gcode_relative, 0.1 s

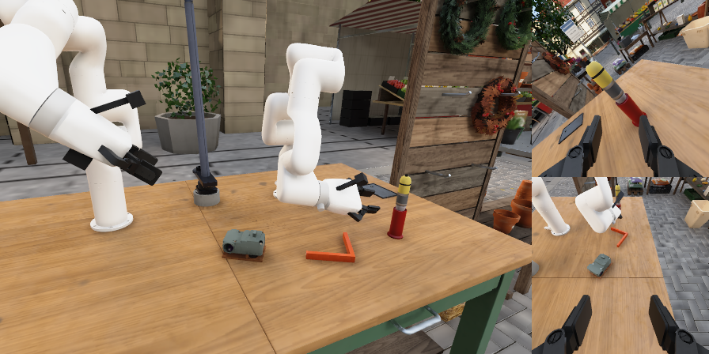R 489 -215 310, 0 78 -63, 100 0 0, 73. L 452 383 132, 21 96 -19, 77 -28 -57, 49. Camera 1054 -230 480, -86 39 -33, 41 91 3

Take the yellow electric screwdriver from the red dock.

T2 G91 G1 X1.0 Y11.6 Z-3.2 A0.6 B-8.5 C0.9 S53.2
